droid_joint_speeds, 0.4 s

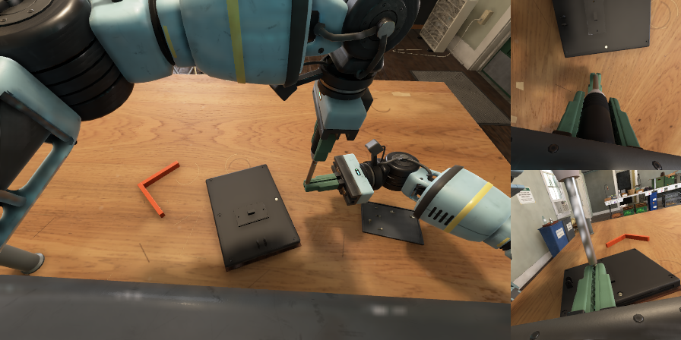R joints 70 47 -66 88 -28 62 -101, 455 -109 129, -18 98 -8, 98 18 -1, 2. L joints 126 -4 -89 79 -80 93 -7, 453 -99 264, 0 0 -100, 100 1 0, 31. Torso joints 419. Base. Head 3 54. Camera 181 4 557, 59 3 -81, 5 -100 0

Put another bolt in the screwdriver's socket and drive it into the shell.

[0.00, 0.00, 0.00, 0.00, 0.00, 0.00, 0.00, 0.96, -0.01, 0.01, -0.01, 0.01, -0.01, -0.01, 0.00, 0.99, 0.000, 0.000, 0.000, 0.000, 0.00, 0.00]
